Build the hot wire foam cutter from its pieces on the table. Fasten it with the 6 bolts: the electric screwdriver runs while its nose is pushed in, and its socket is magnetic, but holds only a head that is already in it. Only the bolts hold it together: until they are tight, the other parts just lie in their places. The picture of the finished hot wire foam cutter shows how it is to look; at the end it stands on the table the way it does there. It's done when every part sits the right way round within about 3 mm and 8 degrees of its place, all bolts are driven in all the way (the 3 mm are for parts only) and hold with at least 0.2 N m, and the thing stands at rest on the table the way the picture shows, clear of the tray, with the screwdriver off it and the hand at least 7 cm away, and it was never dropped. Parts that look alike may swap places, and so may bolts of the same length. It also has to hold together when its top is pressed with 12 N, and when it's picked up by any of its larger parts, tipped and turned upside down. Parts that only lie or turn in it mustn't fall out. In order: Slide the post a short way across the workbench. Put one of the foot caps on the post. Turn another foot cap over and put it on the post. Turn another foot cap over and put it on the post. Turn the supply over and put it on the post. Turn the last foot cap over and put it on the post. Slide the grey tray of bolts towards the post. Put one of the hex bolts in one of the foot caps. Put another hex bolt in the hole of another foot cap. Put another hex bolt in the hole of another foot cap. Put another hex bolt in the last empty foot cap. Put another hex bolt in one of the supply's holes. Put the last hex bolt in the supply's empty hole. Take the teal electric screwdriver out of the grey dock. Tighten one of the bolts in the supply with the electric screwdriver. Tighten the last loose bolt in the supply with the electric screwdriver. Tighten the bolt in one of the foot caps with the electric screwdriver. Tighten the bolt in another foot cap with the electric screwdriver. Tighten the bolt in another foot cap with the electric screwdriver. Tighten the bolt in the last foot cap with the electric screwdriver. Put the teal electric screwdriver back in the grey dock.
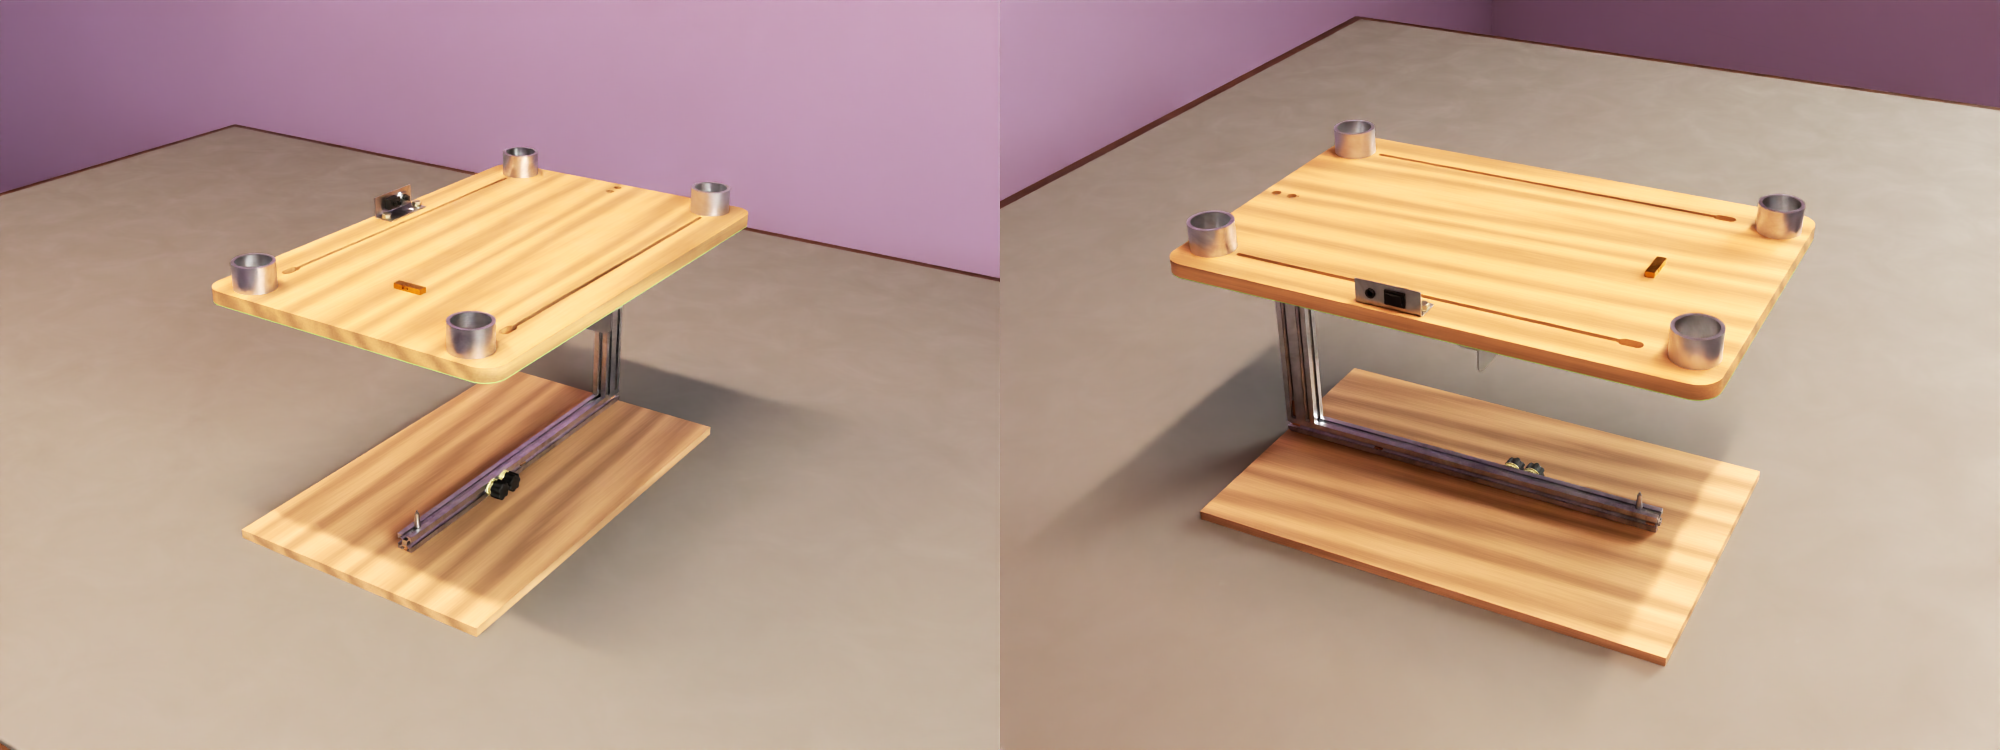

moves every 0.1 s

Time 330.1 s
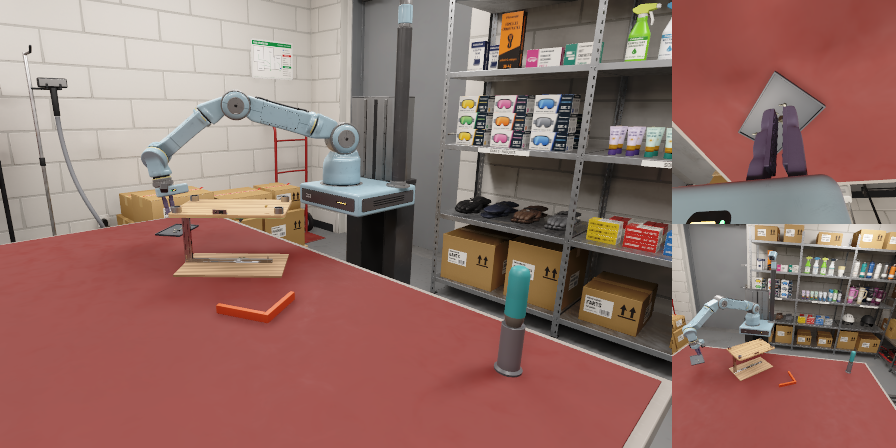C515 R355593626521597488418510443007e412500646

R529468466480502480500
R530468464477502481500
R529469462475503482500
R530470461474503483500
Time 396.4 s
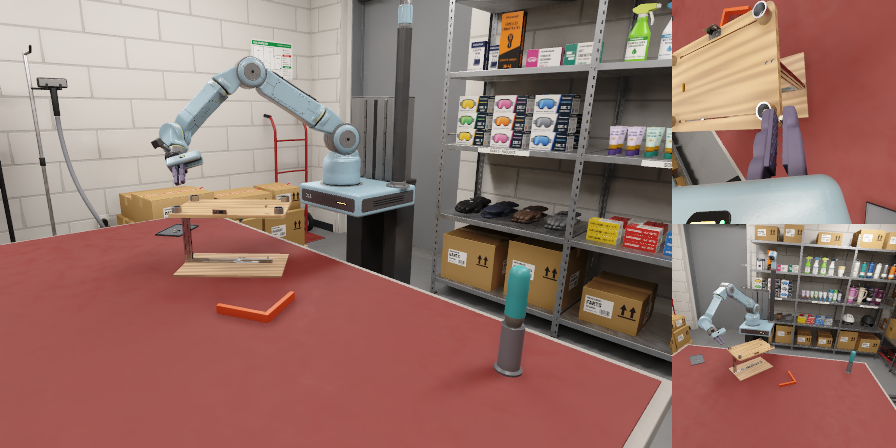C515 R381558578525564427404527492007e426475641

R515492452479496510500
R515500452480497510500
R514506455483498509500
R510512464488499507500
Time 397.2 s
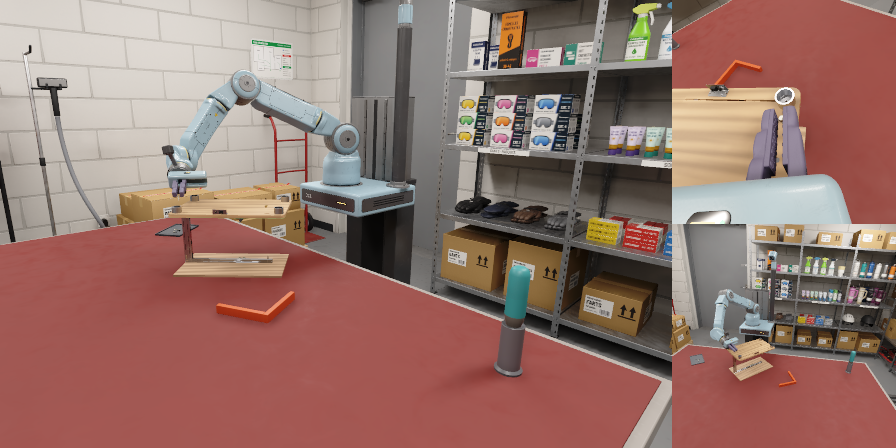C515 R390561547520536409402500479007e421487636

hold
hold
R500501500
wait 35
R500500498
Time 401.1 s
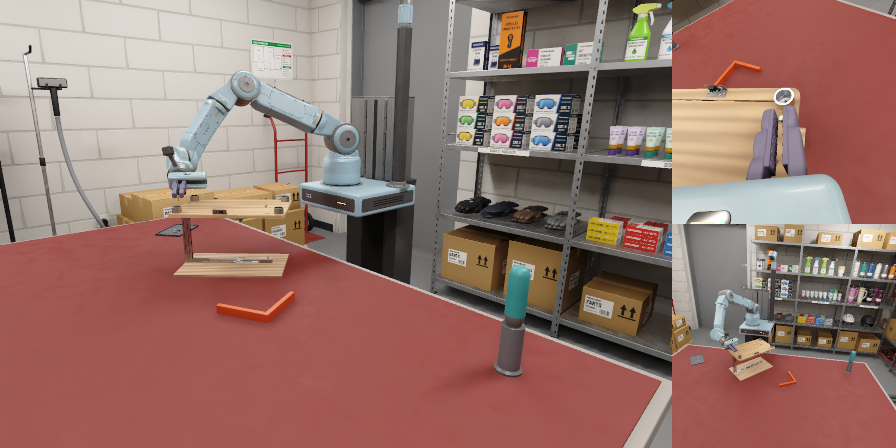C515 R390561546520535409402500479007e421487636

R501500493
R503500487
R505500481
R505500481
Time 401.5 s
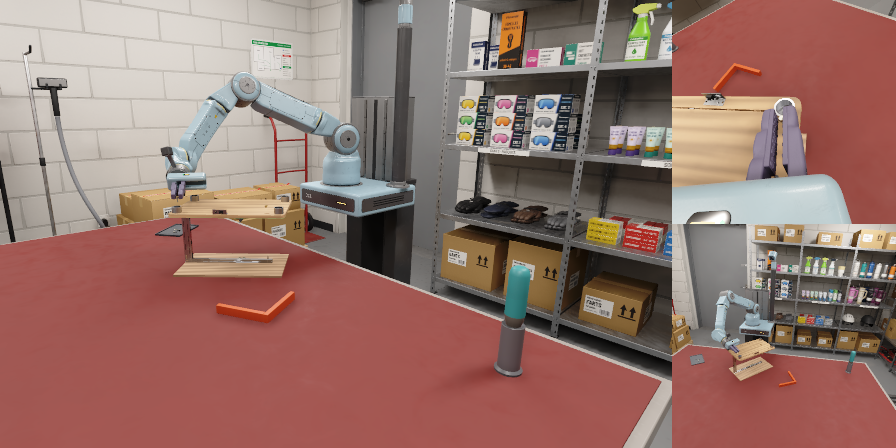C515 R391561541520535409402500479007e422489633

R503503485
R501506490
R500508495
R500506499
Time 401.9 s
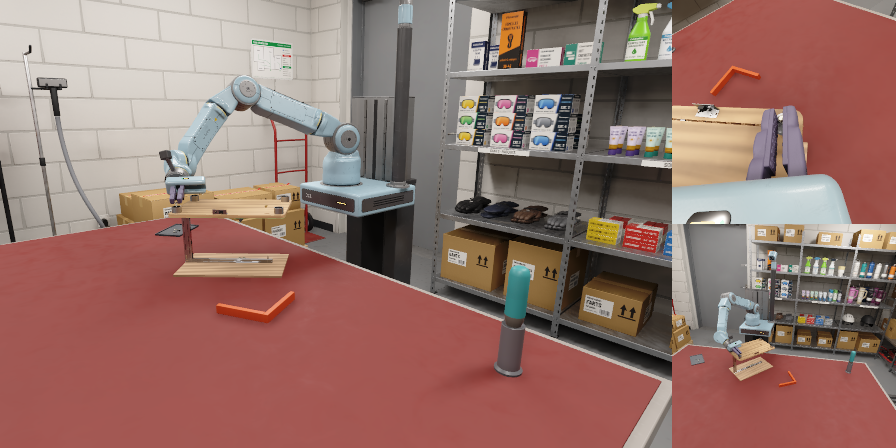C515 R392564536520536409402500479007e422492629

R500502500
hold
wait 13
R500501500
hold
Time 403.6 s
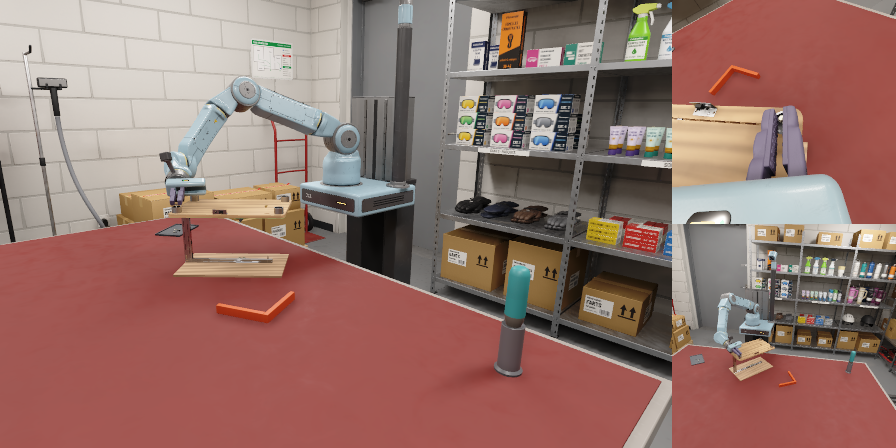C515 R392565536520535409402500479007e422492629

R500501500
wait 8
R500500500500500500514
R500500500500500500505
hold
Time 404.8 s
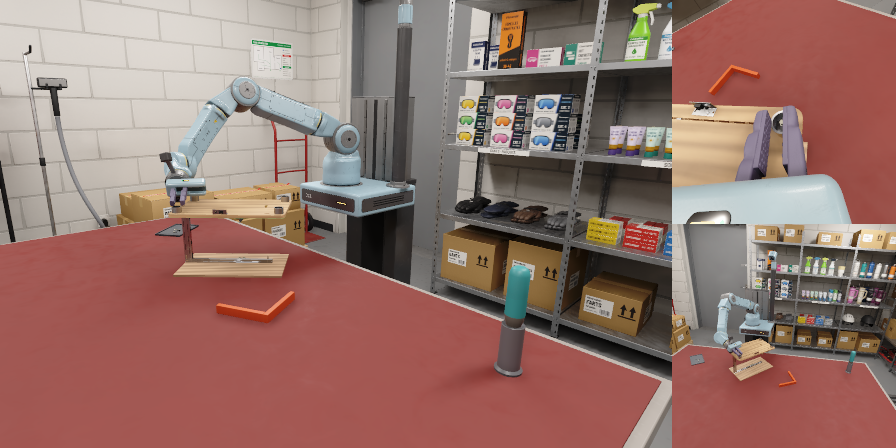C515 R392565536520535409402500479017e422492629

hold
hold
hold
hold
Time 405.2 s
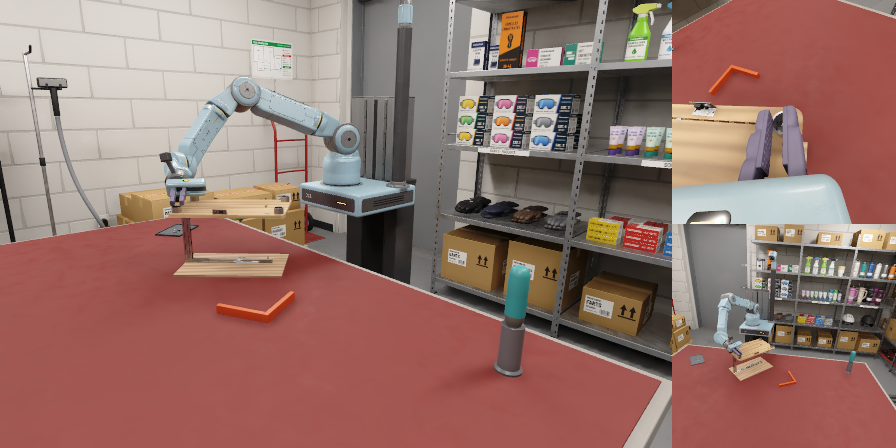C515 R392565536520535409402500479012e422492629

hold
hold
hold
hold
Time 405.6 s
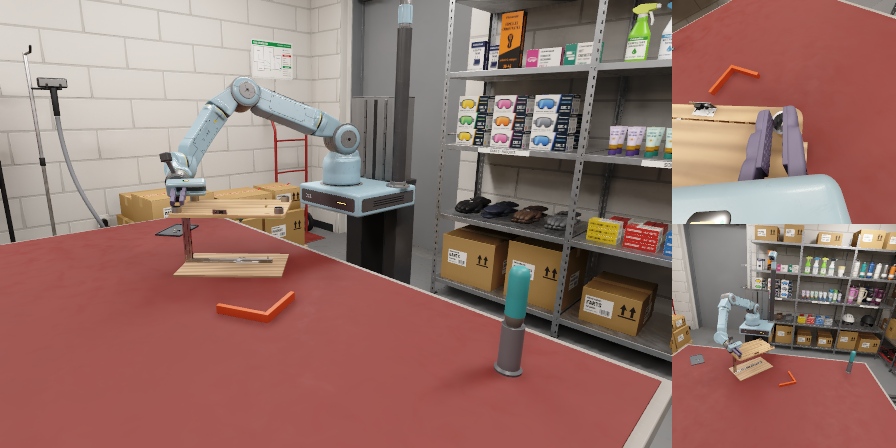C515 R392565536520535409402500479012e422492629

R500499500
R500496500500500500508
R498494499
R495494498500500500513
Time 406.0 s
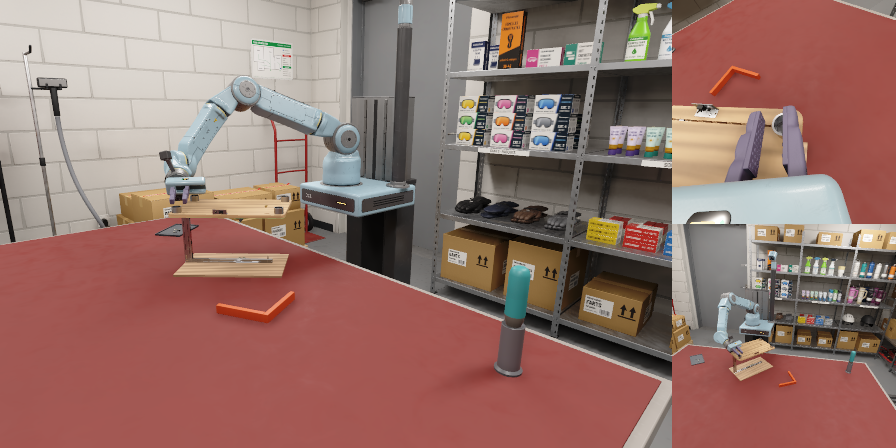C515 R391563536520535409402500479020e422492629

R493495498
R493497498
R495499499
hold
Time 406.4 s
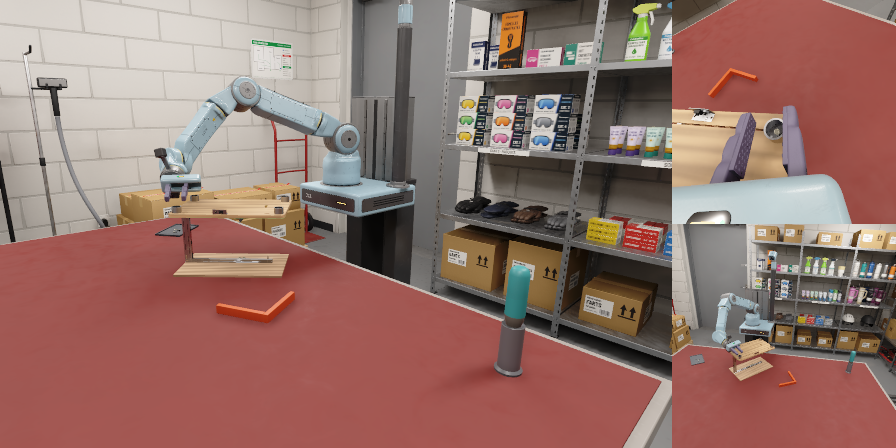C515 R389562535520535409402500479030e422492628

hold
hold
hold
hold
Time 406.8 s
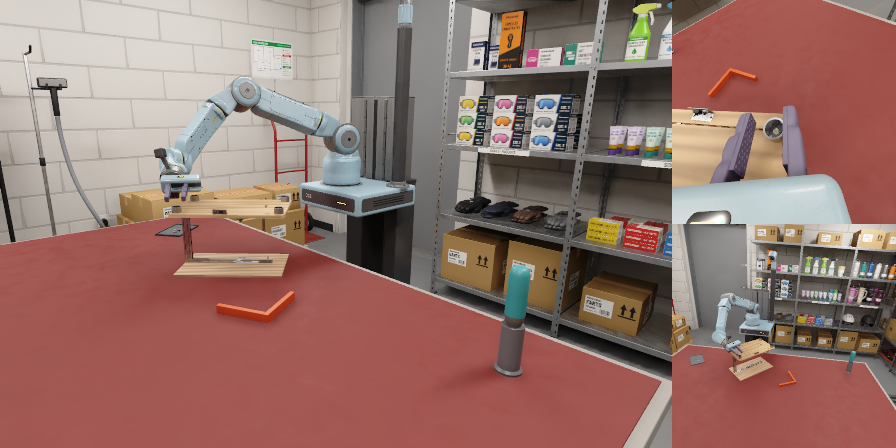C515 R389562535520535409402500479030e422492629

hold
hold
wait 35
R499496502
R497491506501500499503
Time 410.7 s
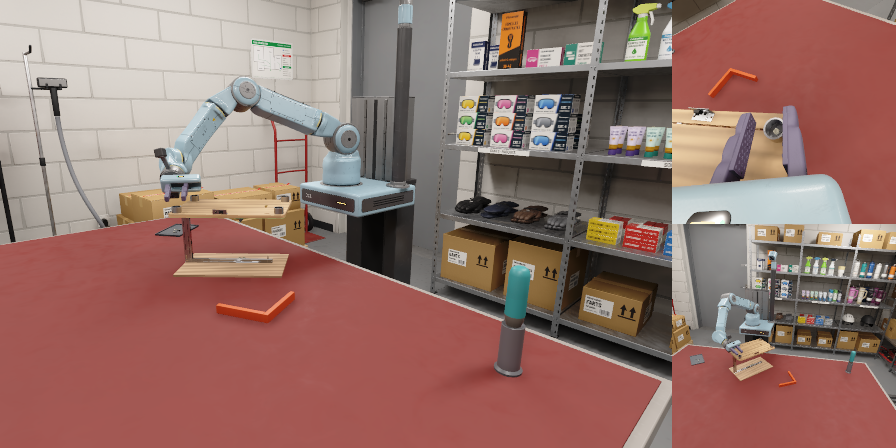C515 R388561536520535409402500479030e422492629

R494487513504500498503
R492484521506500496492
R488487531511501493500
R484495541516502490494
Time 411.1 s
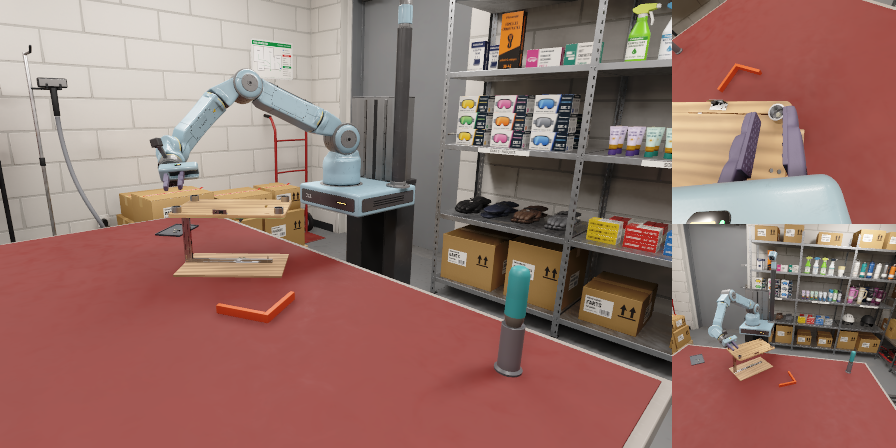C515 R385555545522543412402509480026e424485632

R482505545520503489500
R481513547522505489500
R481518547523506490500
R481521547523508491500
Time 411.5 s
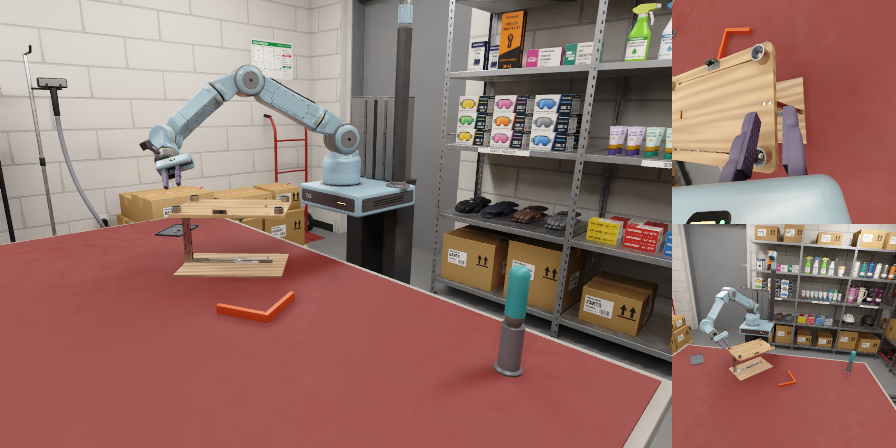C515 R377560565525564427405529493025e425482633

R482525546523509492500
R483527546523510493496
R482528546523511495500
R481528546522512497500
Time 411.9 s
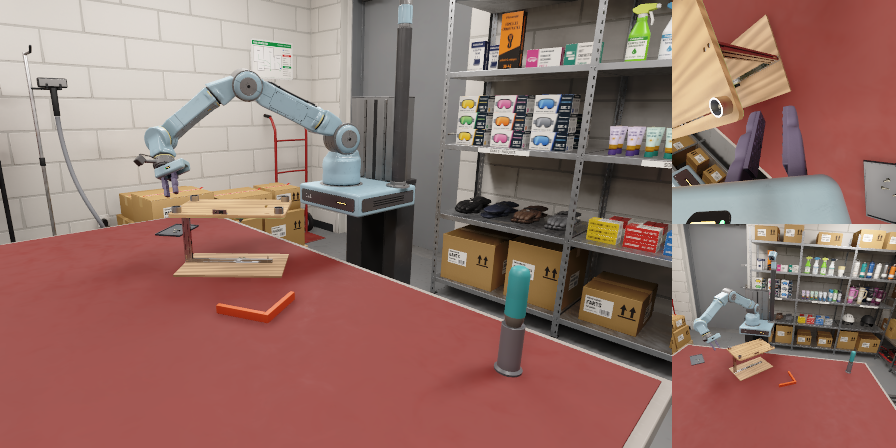C515 R370571586524583449409538519021e424485631

R482528544521513498500
R482529543520514499500
R482530542519513500500
R483531542518513501500
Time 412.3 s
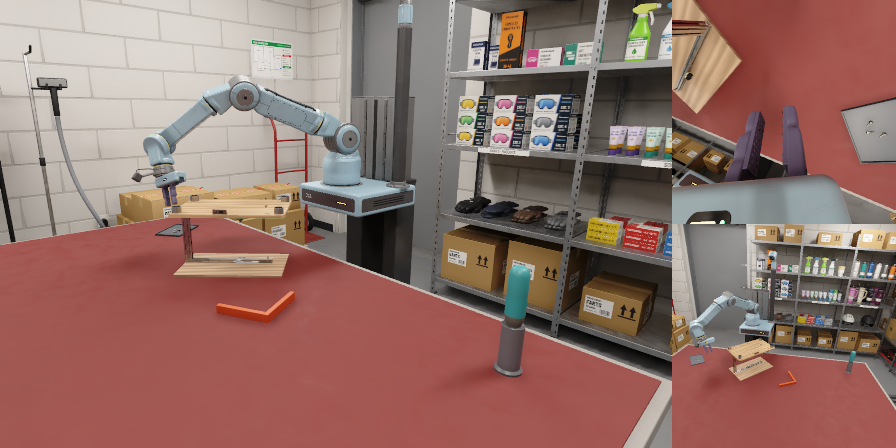C515 R362583605518594471417530547021e422492628

R484531543517513503500
R484531543517513504500
R483532542515512504500
R483533540513511504500
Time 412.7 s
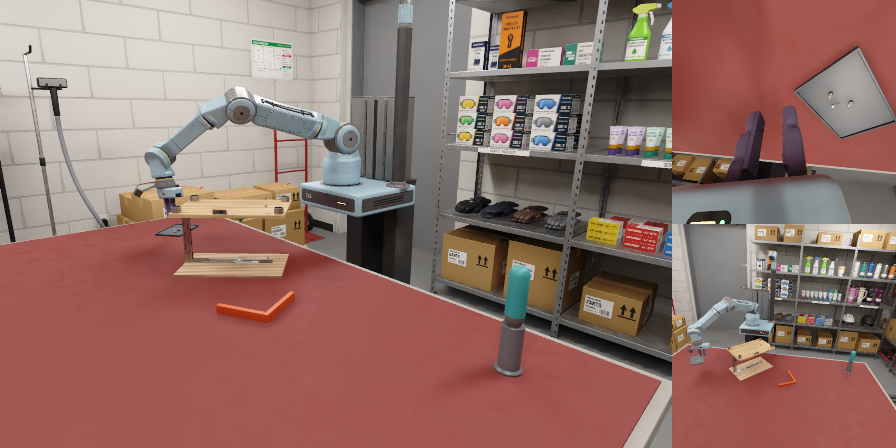C515 R356595621512599490426515565021e419503626

R485530536510509504500
R488527529508507504500
R491520521505504503500
R494514514503502501500
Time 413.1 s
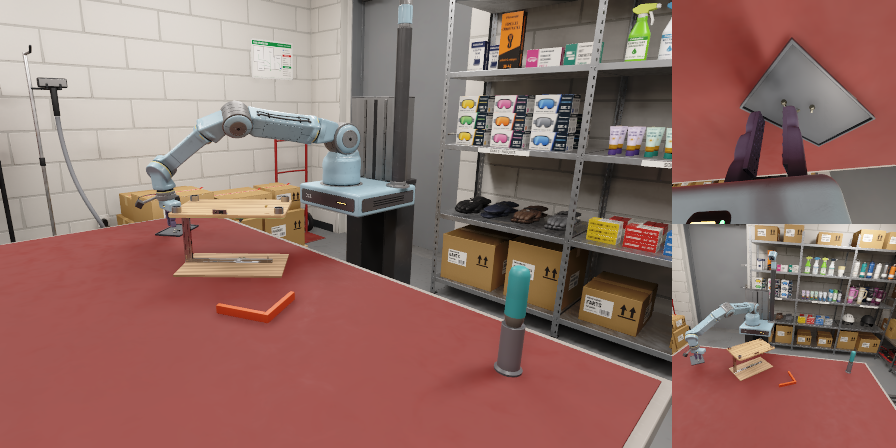C515 R350608637506600504435501576021e416513628

R496507507
hold
hold
R500499500
hold
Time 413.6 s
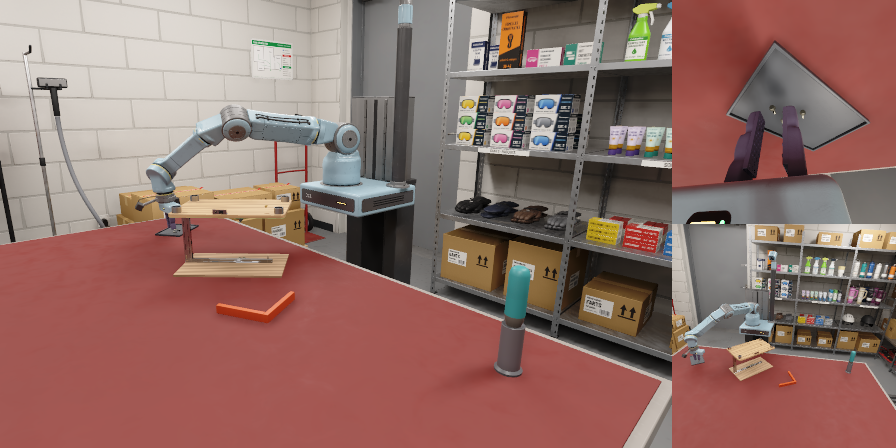C515 R349610638506600505435500576021e415515628

hold
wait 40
R500501500500500500495
R501503498
R502504496500500501493
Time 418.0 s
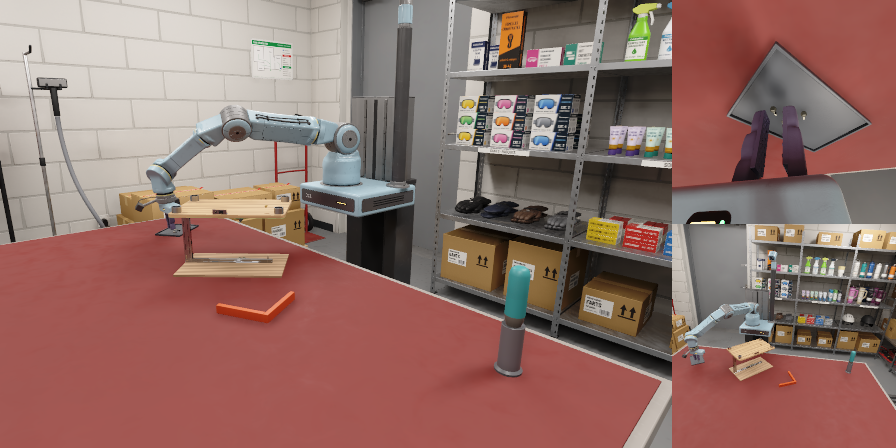C515 R349610638506600505435500576011e415516628

R503505495
R504505496500501500500
hold
hold
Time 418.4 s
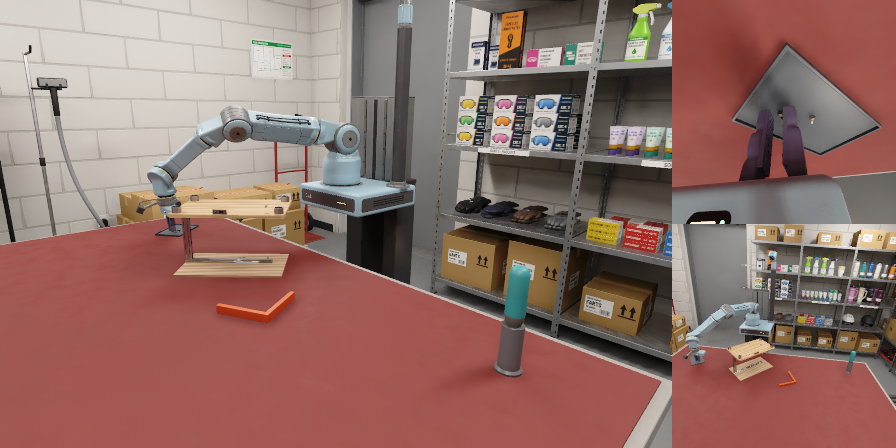C515 R351612637505600505436500577011e416516627

hold
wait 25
R500503499
R500506499
R500506499
